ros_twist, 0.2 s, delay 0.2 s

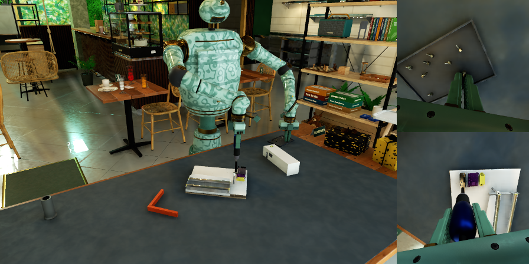R 487 -142 938, 1 -1 -100, 87 -49 1, 35. L 331 382 777, 3 -2 -100, 54 84 0, 6. Base. Camera 1427 -906 1505, -79 47 -39, 51 86 0

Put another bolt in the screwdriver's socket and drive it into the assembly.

right_twist: {linear: {x: 0.007, y: -0.001, z: -0.001}, angular: {x: 0.00, y: 0.00, z: 0.00}}
right_gripper: {position: 0.024}
left_twist: {linear: {x: 0.000, y: 0.000, z: 0.000}, angular: {x: 0.00, y: 0.00, z: 0.00}}
left_gripper: {position: 0.008}
cmd_vel: {linear: {x: 0.000, y: 0.000}, angular: {z: 0.00}}
